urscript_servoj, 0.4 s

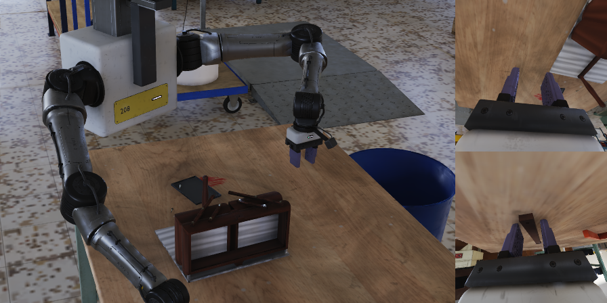R joints 67 33 -88 36 85 -38 5, 736 -432 20, 50 -1 -87, 1 100 0, 34. L joints 98 49 -108 107 92 -77 -141, 504 245 203, 0 0 -100, -31 -95 0, 42. Torso joints 319. Base. Camera 1549 -1257 1174, -59 66 -46, 74 67 2
servoj([1.1759, 0.5789, -1.5419, 0.6219, 1.4781, -0.6710, 0.0873]) # right
rq_move(163) # right
servoj([1.7182, 0.8510, -1.8863, 1.8736, 1.6060, -1.3464, -2.4526]) # left
rq_move(141) # left
set_torso([0.319])
set_base([0.000, 0.000, 0.0000])

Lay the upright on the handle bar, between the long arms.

servoj([1.1721, 0.5774, -1.5334, 0.6145, 1.4905, -0.6700, 0.0726]) # right
rq_move(255) # right
set_base([0.000, 0.000, -0.0002])
